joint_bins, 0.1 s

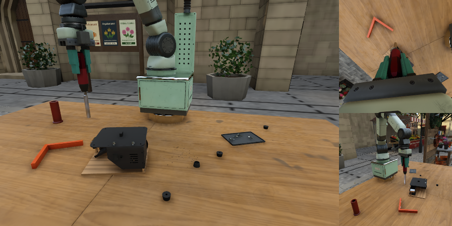R joints 38 22 20 111 -10 49 -85, 397 -194 296, 0 0 -100, -95 32 0, 30. Camera 934 229 353, -92 -21 -32, -22 97 0

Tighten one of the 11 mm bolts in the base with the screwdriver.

118 131 129 125 126 129 139 0
